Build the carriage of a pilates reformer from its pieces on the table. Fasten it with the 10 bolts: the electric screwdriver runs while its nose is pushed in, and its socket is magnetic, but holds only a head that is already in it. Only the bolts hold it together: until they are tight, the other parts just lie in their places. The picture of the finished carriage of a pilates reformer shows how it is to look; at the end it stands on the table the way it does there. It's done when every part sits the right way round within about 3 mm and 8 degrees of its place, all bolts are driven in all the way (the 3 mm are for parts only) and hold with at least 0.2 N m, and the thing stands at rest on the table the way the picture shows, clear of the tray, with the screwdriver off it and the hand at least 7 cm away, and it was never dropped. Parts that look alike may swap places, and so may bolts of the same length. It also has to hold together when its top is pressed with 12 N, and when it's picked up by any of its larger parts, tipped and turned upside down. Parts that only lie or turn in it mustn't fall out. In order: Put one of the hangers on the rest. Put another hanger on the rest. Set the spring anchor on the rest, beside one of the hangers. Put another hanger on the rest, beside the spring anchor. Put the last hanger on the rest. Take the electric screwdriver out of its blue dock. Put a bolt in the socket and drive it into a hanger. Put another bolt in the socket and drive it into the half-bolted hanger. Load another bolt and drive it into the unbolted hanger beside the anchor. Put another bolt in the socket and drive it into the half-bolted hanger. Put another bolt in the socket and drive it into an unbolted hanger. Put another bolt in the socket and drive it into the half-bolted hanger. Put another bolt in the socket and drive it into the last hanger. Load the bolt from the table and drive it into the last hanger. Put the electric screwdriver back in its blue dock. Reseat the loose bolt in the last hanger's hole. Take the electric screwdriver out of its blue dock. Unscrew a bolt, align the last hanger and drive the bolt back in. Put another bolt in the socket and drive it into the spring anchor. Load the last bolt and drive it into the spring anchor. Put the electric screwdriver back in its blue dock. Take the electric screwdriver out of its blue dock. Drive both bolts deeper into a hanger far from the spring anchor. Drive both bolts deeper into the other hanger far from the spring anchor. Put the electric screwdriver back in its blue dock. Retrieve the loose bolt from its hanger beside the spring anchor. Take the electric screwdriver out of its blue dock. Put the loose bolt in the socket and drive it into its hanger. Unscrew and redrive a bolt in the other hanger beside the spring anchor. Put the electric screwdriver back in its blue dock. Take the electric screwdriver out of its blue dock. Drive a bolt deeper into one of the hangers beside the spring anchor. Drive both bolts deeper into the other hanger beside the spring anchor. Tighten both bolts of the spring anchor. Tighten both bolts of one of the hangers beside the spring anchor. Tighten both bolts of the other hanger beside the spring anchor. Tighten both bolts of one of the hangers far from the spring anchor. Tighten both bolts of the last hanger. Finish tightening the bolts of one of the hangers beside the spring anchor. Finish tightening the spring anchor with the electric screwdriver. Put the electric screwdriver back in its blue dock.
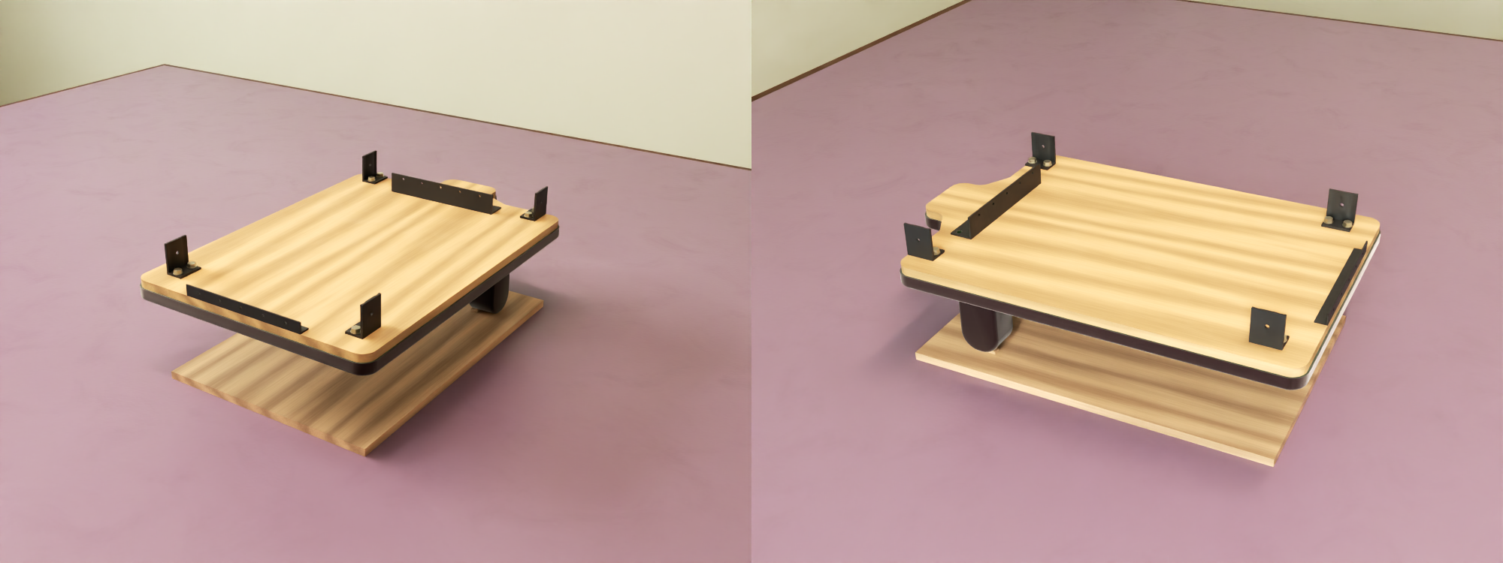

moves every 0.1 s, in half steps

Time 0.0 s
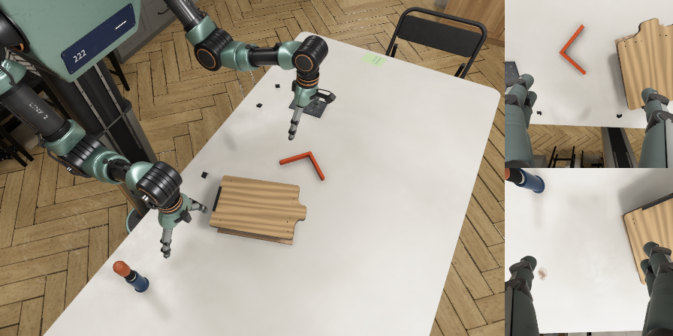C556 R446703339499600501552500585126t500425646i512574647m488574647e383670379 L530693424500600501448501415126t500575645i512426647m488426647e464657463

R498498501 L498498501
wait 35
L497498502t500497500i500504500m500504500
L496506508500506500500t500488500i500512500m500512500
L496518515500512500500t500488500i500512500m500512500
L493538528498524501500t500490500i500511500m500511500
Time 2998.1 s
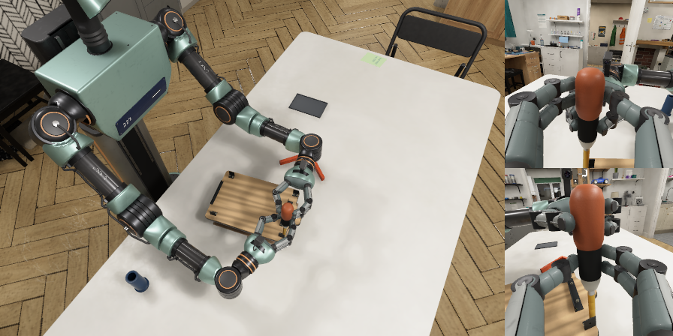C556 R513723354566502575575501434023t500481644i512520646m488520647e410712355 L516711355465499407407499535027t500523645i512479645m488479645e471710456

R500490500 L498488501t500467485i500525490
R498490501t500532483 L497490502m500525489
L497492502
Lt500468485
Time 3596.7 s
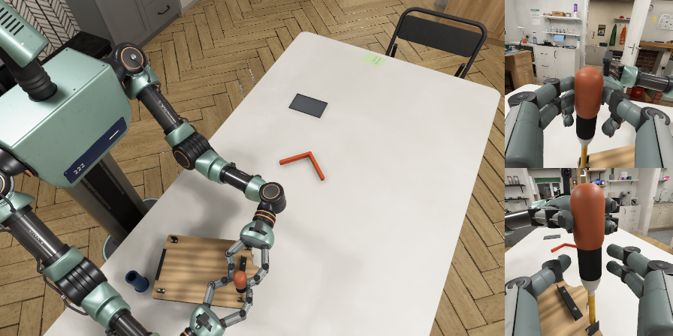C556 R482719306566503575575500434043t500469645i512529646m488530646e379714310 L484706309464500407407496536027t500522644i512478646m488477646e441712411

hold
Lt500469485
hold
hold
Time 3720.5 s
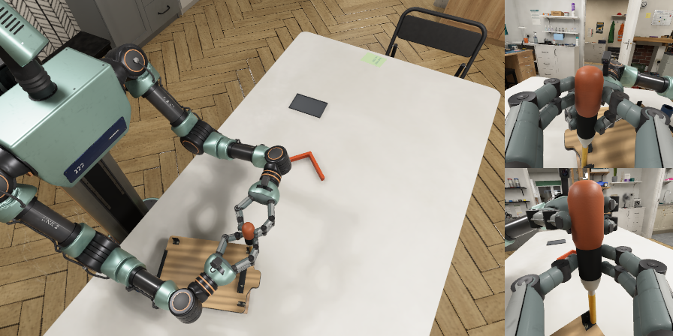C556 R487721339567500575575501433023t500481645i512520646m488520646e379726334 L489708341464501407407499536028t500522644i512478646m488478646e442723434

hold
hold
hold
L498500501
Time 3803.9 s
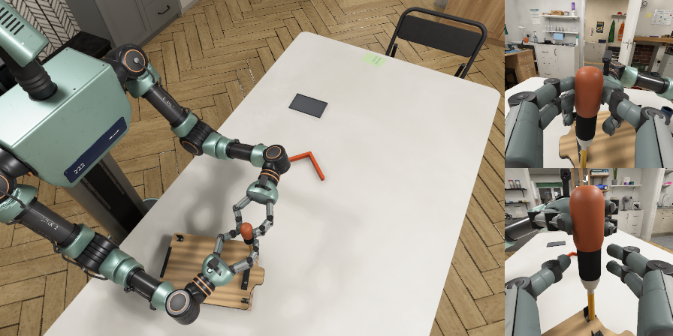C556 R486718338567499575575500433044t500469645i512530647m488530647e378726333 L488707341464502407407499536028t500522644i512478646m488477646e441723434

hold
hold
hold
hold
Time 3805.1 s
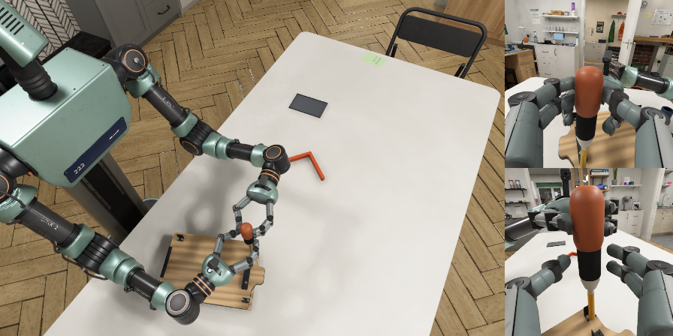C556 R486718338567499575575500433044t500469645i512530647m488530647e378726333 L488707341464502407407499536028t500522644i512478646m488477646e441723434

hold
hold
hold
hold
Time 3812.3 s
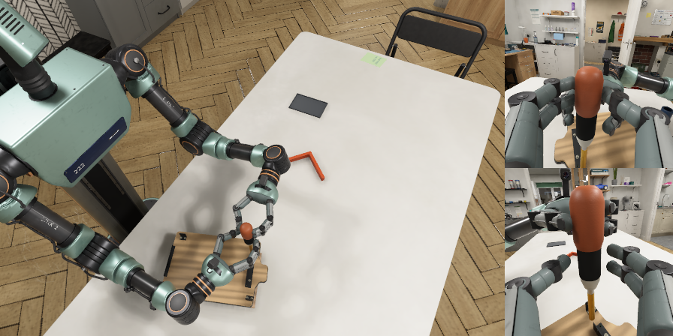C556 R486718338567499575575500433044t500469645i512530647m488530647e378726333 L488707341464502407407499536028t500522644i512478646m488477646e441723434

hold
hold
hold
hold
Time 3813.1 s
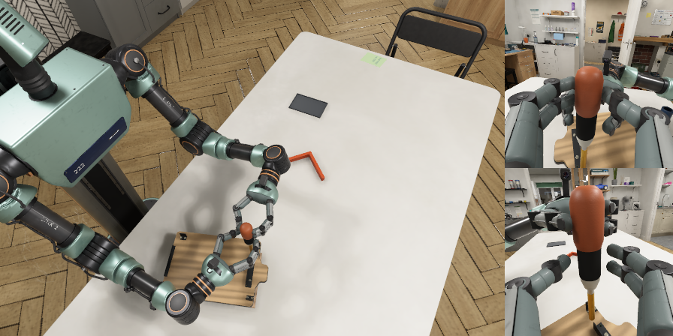C556 R486718338567499575575500433044t500469645i512530647m488530647e378726333 L488707341464502407407499536028t500522644i512478646m488477646e441723434

hold
hold
hold
hold
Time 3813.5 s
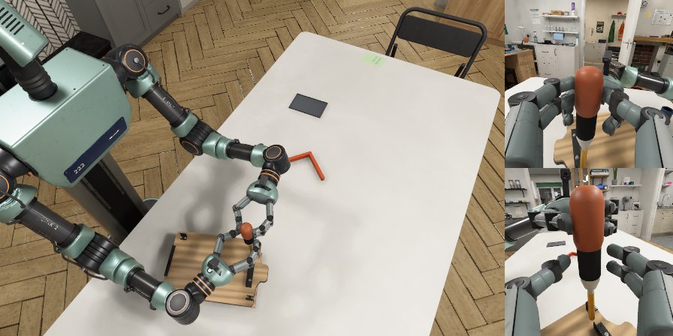C556 R486718338567499575575500433044t500469645i512530647m488530647e378726333 L488707341464502407407499536028t500522644i512478646m488477646e441723434

hold
hold
hold
hold
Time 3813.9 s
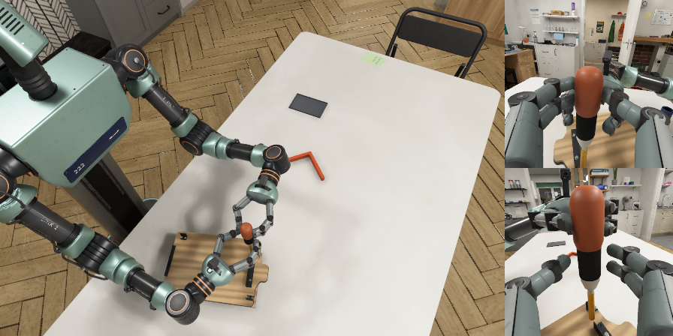C556 R486718338567499575575500433044t500469645i512530647m488530647e378726333 L488707341464502407407499536028t500522644i512478646m488477646e441723434

hold
hold
hold
hold
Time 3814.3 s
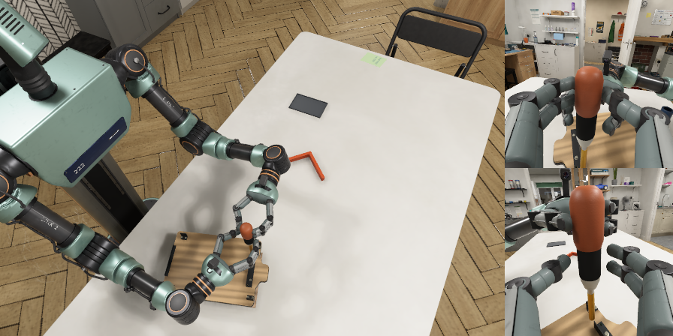C556 R486718338567499575575500433044t500469645i512530647m488530647e378726333 L488707341464502407407499536028t500522644i512478646m488477646e441723434

hold
hold
hold
hold
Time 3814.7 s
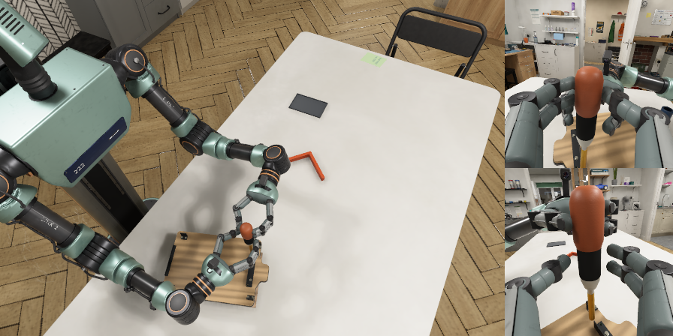C556 R486718338567499575575500433044t500469645i512530647m488530647e378726333 L488707341464502407407499536028t500522644i512478646m488477646e441723434

hold
hold
hold
hold
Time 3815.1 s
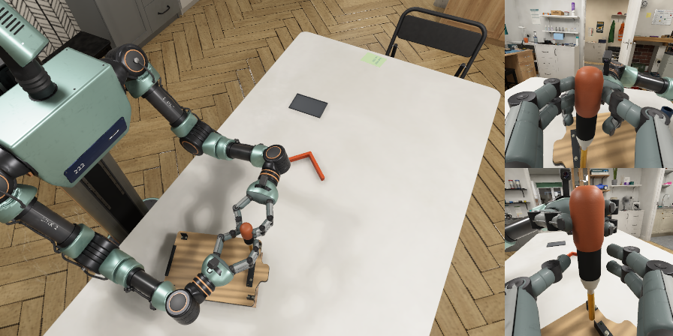C556 R486718338567499575575500433044t500469645i512530647m488530647e378726333 L488707341464502407407499536028t500522644i512478646m488477646e441723434

hold
hold
hold
hold
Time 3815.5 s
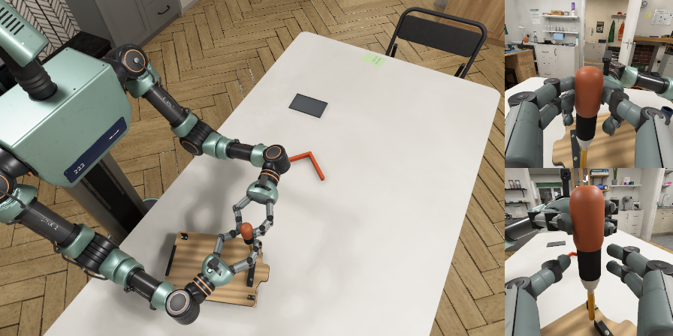C556 R486718338567499575575500433044t500469645i512530647m488530647e378726333 L488707341464502407407499536028t500522644i512478646m488477646e441723434

hold
hold
hold
hold
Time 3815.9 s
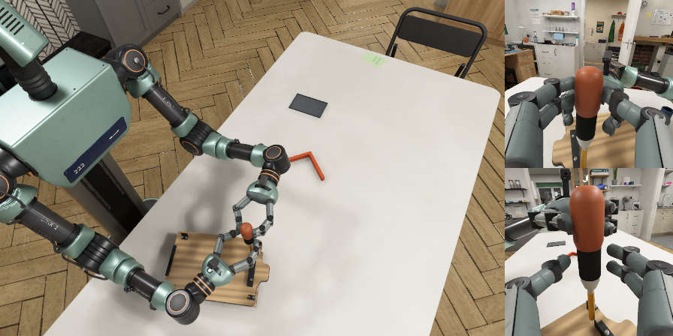C556 R486718338567499575575500433044t500469645i512530647m488530647e378726333 L488707341464502407407499536028t500522644i512478646m488477646e441723434

hold
hold
hold
hold
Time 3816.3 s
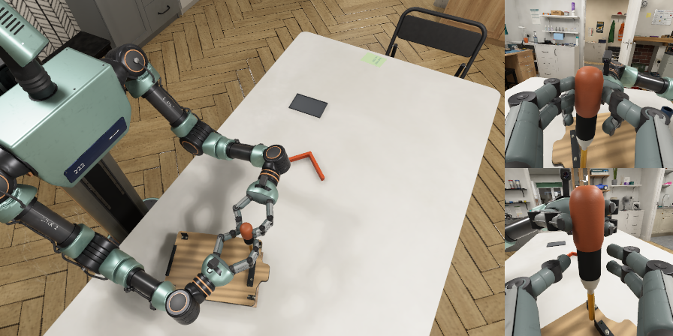C556 R486718338567499575575500433044t500469645i512530647m488530647e378726333 L488707341464502407407499536028t500522644i512478646m488477646e441723434

hold
hold
hold
hold
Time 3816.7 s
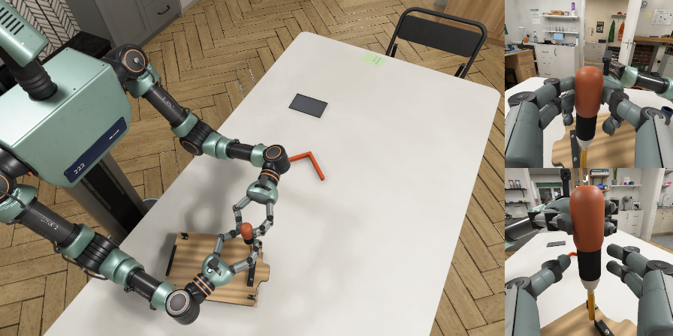C556 R486718338567499575575500433044t500469645i512530647m488530647e378726333 L488707341464502407407499536028t500522644i512478646m488477646e441723434

hold
hold
hold
hold
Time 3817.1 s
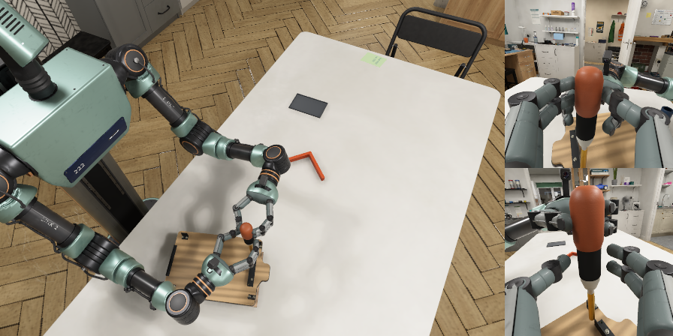C556 R486718338567499575575500433044t500469645i512530647m488530647e378726333 L488707341464502407407499536028t500522644i512478646m488477646e441723434

hold
hold
hold
hold
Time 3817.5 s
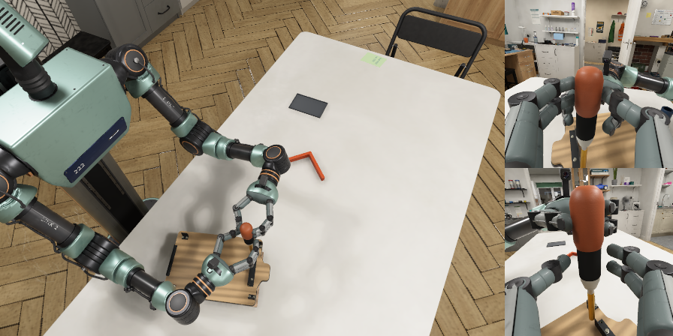C556 R486718338567499575575500433044t500469645i512530647m488530647e378726333 L488707341464502407407499536028t500522644i512478646m488477646e441723434

hold
hold
hold
R500496503 L500496503
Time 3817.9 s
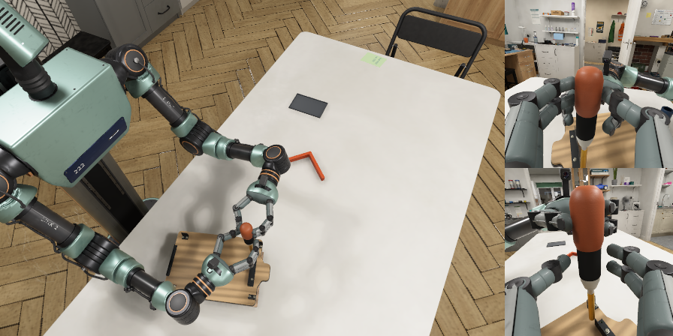C556 R486718338567499575575500433044t500469645i512530647m488530647e378726333 L488707341464502407407499536028t500522644i512478646m488477646e441723434

R509498508503500498500 L508496507
R518498514505500496500 L517496513
R527500520504498495500 L526498518
R528500521502498496500t500504501i500494500m500495500 L529500519
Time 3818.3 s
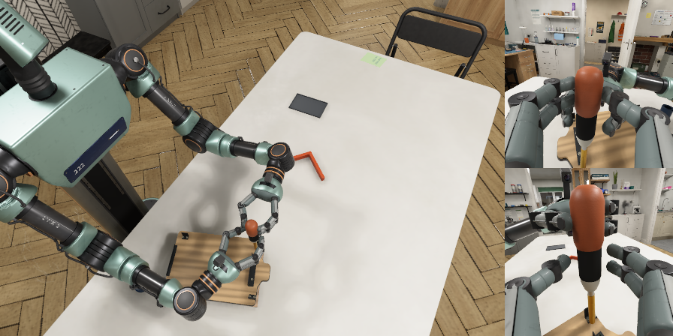C556 R491719341566495575575499434044t500469645i512530647m488530647e381725334 L492707343464502407407499536028t500522644i512478646m488477646e444722435

R523500518 L525500517
R513498510t500505500i500494500m500495500 L514496512
R504496505t500506500i500494500m500495500
Rt500506500i500494500m500495500 L498496501
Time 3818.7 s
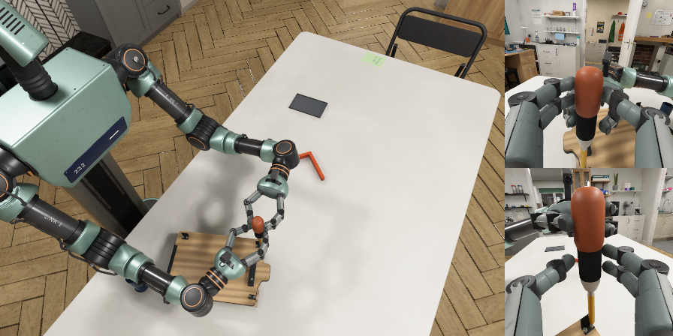C556 R494719343566495575575499434031t500475646i512523647m488523647e384723335 L495707345464502407407499536028t500522644i512478646m488477646e447720436

Rt500505500i500497500m500495500
Rt500506500i500499499m500495500
Rt500503500m500500499
Rt500511496i500489497m500491497
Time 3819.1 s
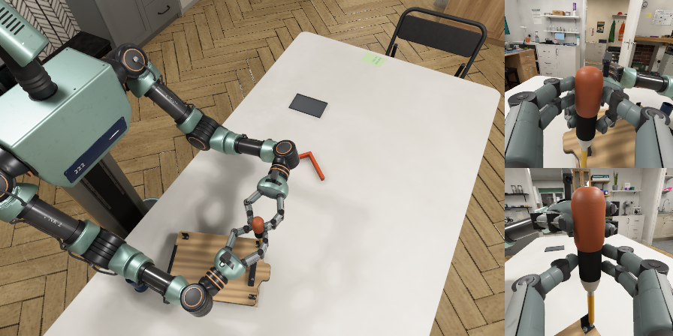C556 R494719343566495575575499434027t500479646i512523647m488522647e384723335 L496707345464502407407499536028t500522644i512478646m488477646e447720436

Rt500522489i500478492m500481492
Rt500532481i500470487m500472488
hold
Rt500531483
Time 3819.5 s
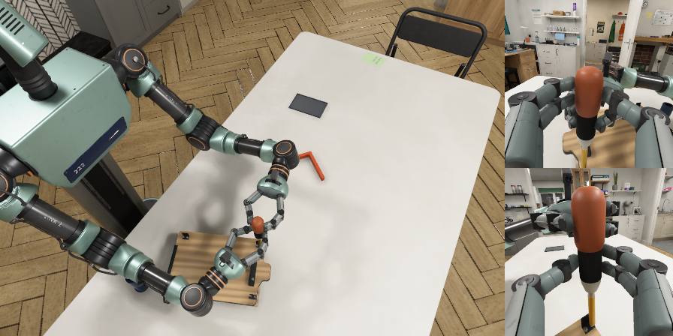C556 R494719343566495575575499434023t500482644i512521647m488521646e384723335 L495707345464502407407499536028t500522644i512478646m488478646e447720436

hold
hold
hold
hold
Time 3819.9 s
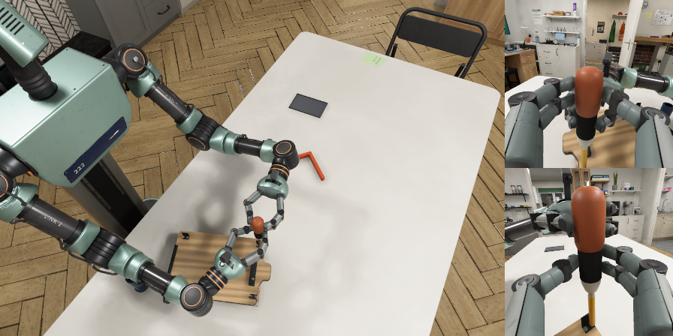C556 R494719343566495575575499434023t500482644i512521647m488521646e384723335 L495707345464502407407499536028t500522644i512478646m488478646e447720436

hold
Rt500530484
hold
hold
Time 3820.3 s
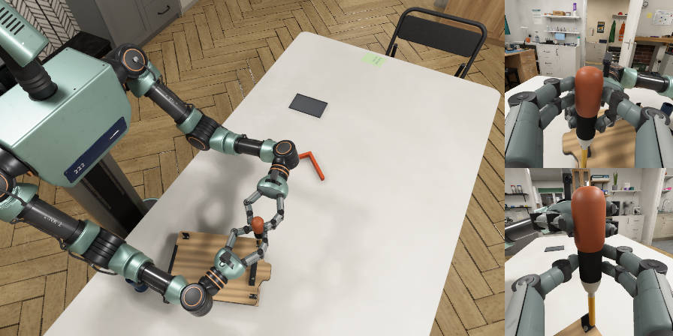C556 R494719343566495575575499434023t500482644i512521647m488521646e384723335 L495707345464502407407499536028t500522644i512478646m488478646e447720436

hold
hold
hold
hold
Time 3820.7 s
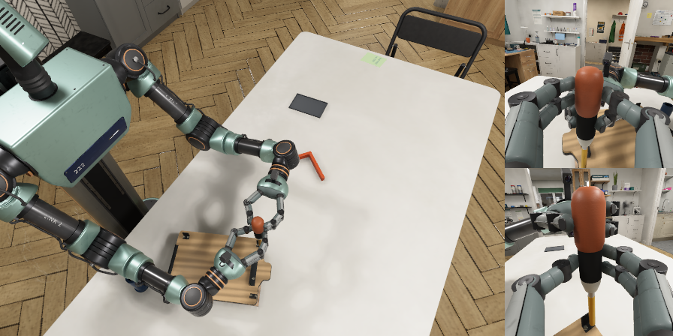C556 R494719343566495575575499434023t500482644i512521647m488521646e384723335 L495707345464502407407499536028t500522644i512478646m488478646e447720436

hold
hold
hold
hold
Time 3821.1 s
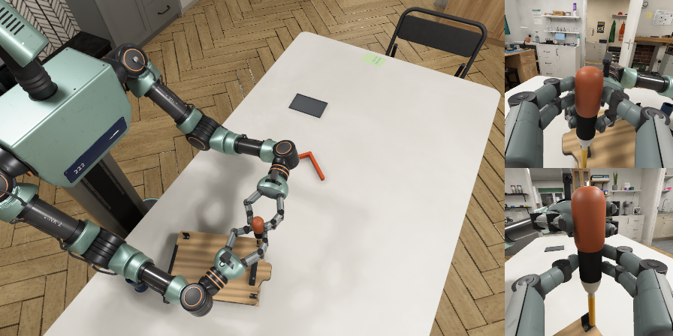C556 R494719343566495575575499434023t500482644i512521647m488521646e384723335 L495707345464502407407499536028t500522644i512478646m488478646e447720436

hold
hold
hold
hold
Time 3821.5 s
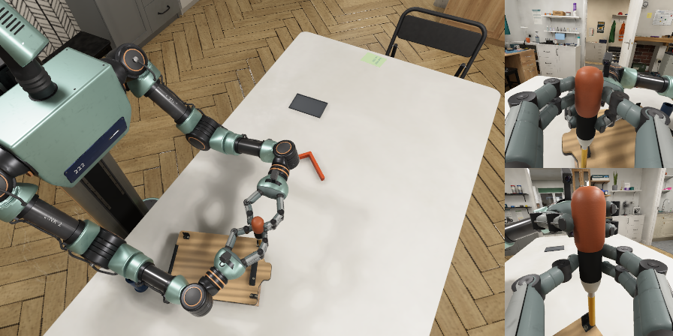C556 R494719343566495575575499434023t500482644i512521647m488521646e384723335 L495707345464502407407499536028t500522644i512478646m488478646e447720436

hold
hold
hold
hold
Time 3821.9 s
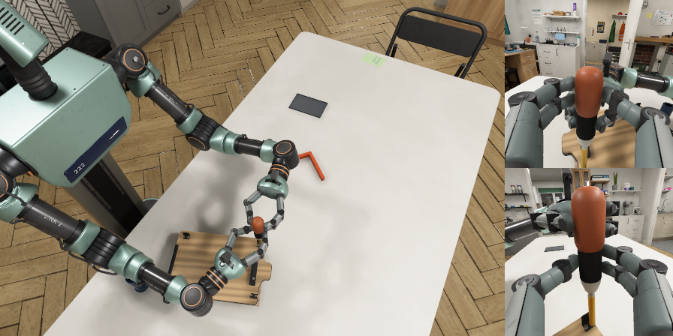C556 R494719343566495575575499434023t500482644i512521647m488521646e384723335 L495707345464502407407499536028t500522644i512478646m488478646e447720436

Rm500472488
hold
hold
hold
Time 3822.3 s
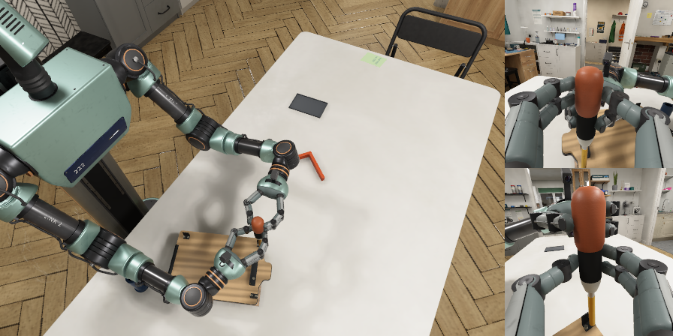C556 R494719343566495575575499434023t500482644i512521647m488521646e384723335 L495707345464502407407499536028t500522644i512478646m488478646e447720436

hold
hold
Ri500471487
hold
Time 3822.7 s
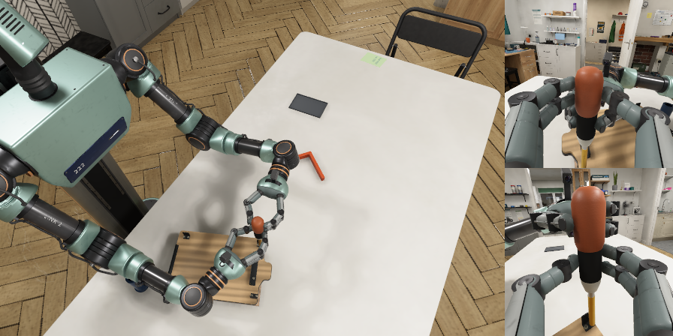C556 R494719343566495575575499434023t500482644i512521647m488521646e384723335 L495707345464502407407499536028t500522644i512478646m488478646e447720436

hold
Li500524491
hold
hold
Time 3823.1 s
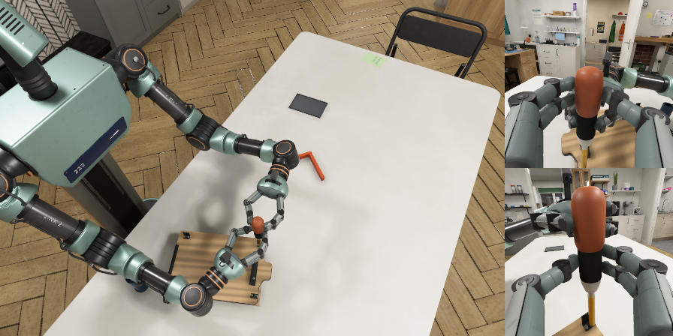C556 R494719343566495575575499434023t500482644i512521647m488521646e384723335 L495707345464502407407499536028t500522644i512478646m488477646e447720436

hold
hold
hold
hold
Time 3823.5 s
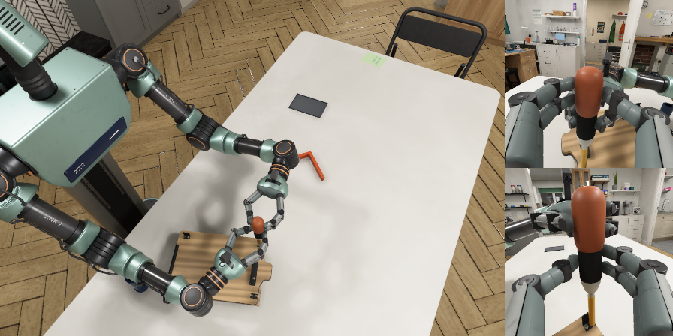C556 R494719343566495575575499434023t500482644i512521647m488521646e384723335 L495707345464502407407499536028t500522644i512478646m488477646e447720436

hold
hold
hold
hold
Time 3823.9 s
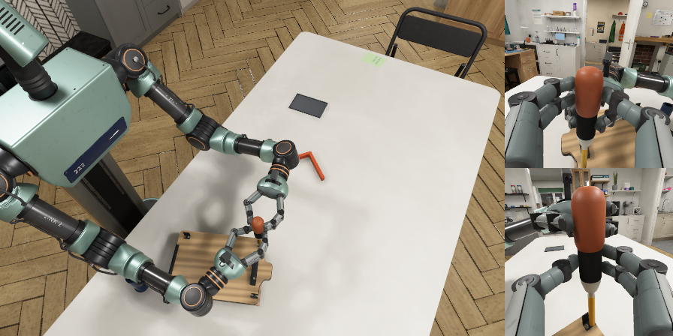C556 R494719343566495575575499434023t500482644i512521647m488521646e384723335 L495707345464502407407499536028t500522644i512478646m488477646e447720436

hold
hold
hold
hold
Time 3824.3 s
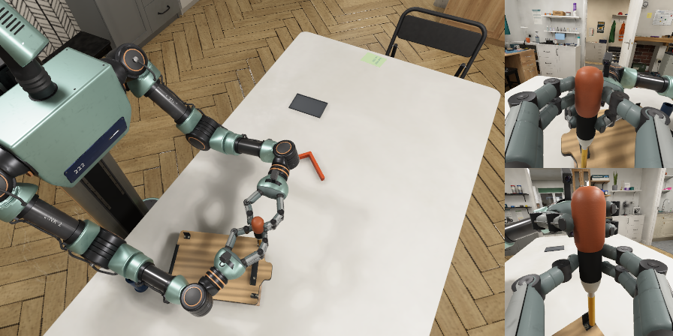C556 R494719343566495575575499434023t500482644i512521647m488521646e384723335 L495707345464502407407499536028t500522644i512478646m488477646e447720436

hold
hold
hold
hold
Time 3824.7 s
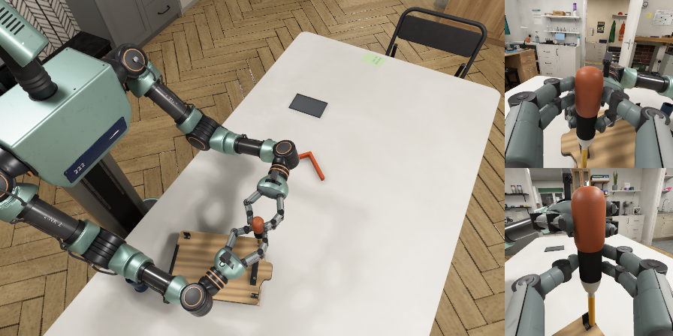C556 R494719343566495575575499434023t500482644i512521647m488521646e384723335 L495707345464502407407499536028t500522644i512478646m488477646e447720436

hold
hold
R500498503 L500498503
R505498506 L504498505
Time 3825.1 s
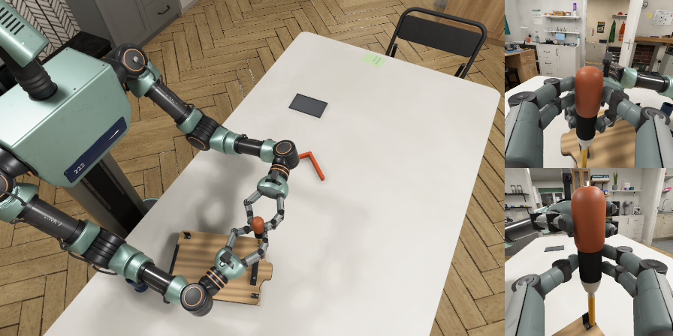C556 R494719343566495575575499434023t500482644i512521646m488521646e384723335 L496707345464502407407499536028t500522644i512478646m488477646e447720436

R506498508 L506498508
R505498506 L505498506
R501498504 L502498503
R497498502
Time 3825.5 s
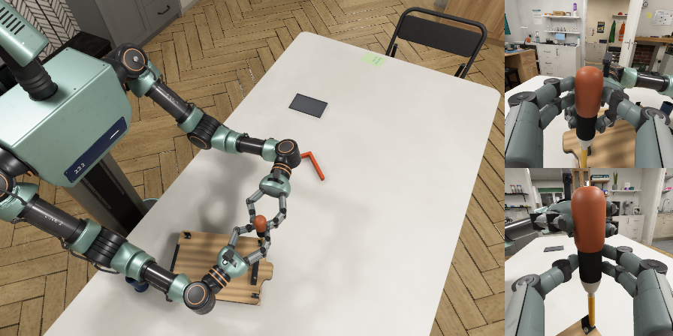C556 R495719344566495575575499434022t500482644i512521646m488521646e385722336 L497707346464502407407499536028t500522644i512478646m488478646e448720437

R496500501 L498500501
R497502502 L498502501
R497504502 L498502501
R497504502 L498502501
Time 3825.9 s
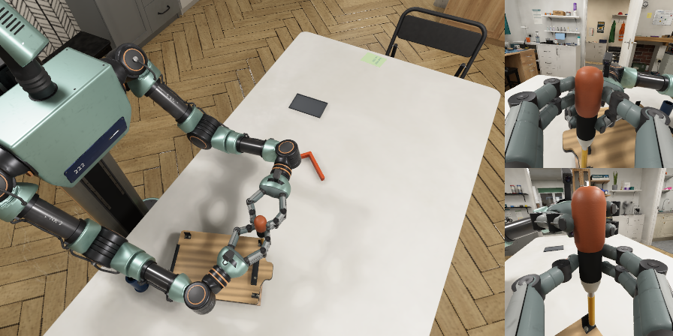C556 R495720344566495575575499434022t500482644i512521646m488521646e385722336 L497708346464502407407499536028t500522644i512478646m488478646e448720437

L497502500
R496502501 L497500500t500468484
R497502500500500500500t500529484
hold
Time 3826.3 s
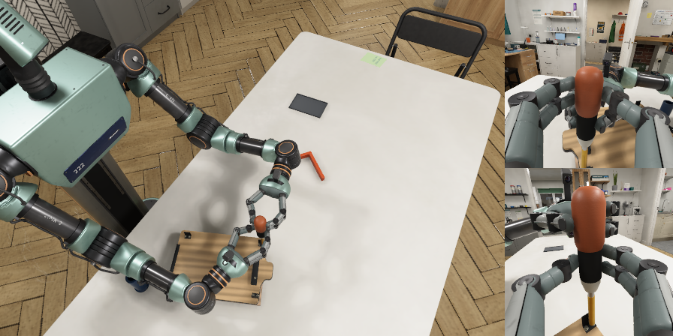C556 R495720344566494575575499434023t500481644i512521646m488521646e385722336 L497708346464502407407499536028t500522644i512478646m488478646e448720437

R498506501 L498504501
R498510501 L498508501
R497512500 L498512501
R497512500 L497512500
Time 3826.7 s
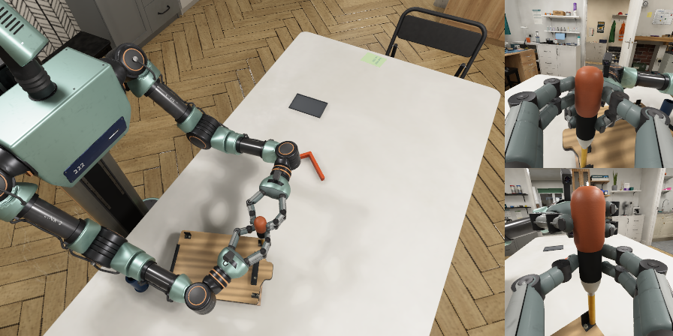C556 R495722344566494575575499434022t500482644i512521646m488521646e385722336 L497710347464502407407500536028t500522644i512478646m488478646e448720437

hold
Rt500529485 Lm500525490
Ri500470487m500471487
hold
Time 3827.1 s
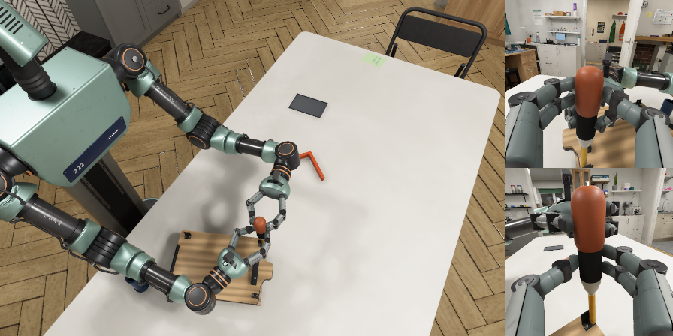C556 R495722344566494575575499434022t500482644i512521647m488521646e385722335 L497710346464502407407500536028t500522645i512478646m488478646e448720437

hold
hold
hold
R497502500 L498500501
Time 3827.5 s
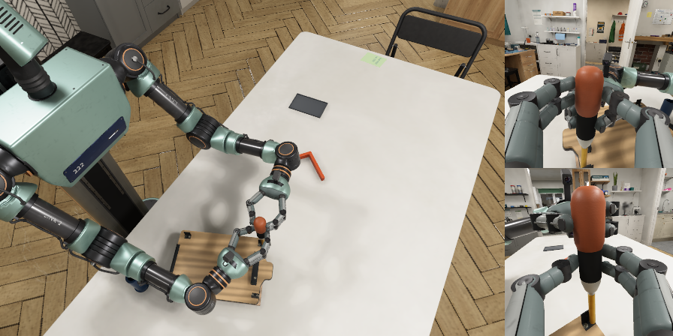C556 R495722344566494575575499434022t500482644i512521647m488521646e385722335 L497710346464502407407500536028t500522645i512478646m488478646e448720437

R497496500 L498496501
R498494501 L498494501
R498494501 L498492501
hold
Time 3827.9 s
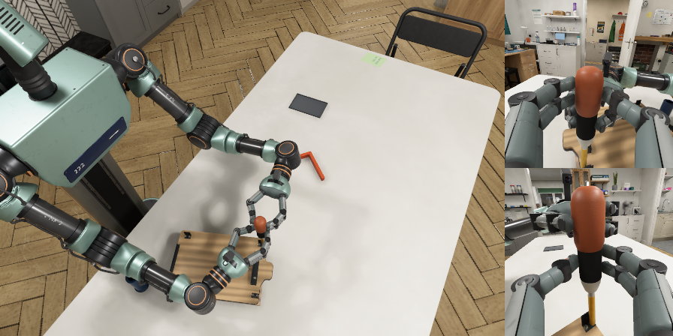C556 R495721344566494575575499434022t500481644i512521647m488521646e385722336 L497709347464502407407500536028t500522645i512478646m488478646e448720437

Lt500468483
hold
hold
hold
